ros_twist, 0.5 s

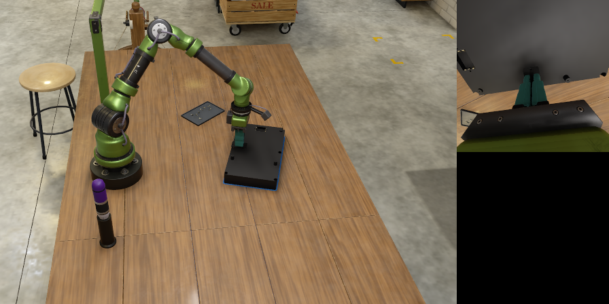R 419 49 824, 0 0 -100, -31 -95 0, 7. Camera 143 -1389 1902, 13 78 -61, 99 -14 3

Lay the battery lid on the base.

twist: {linear: {x: 0.006, y: 0.001, z: -0.020}, angular: {x: 0.00, y: 0.00, z: 0.00}}
gripper: {position: 0.004}
